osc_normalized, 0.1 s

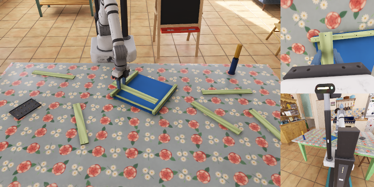R 585 79 833, 0 -2 -100, -76 65 -1, 39. Base. Camera 1680 55 1672, -76 9 -64, 12 99 0

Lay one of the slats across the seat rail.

[0.004, 0.016, -0.020, 0.002, 0.004, 0.007, 0.56, 0.000, 0.000, 0.000]
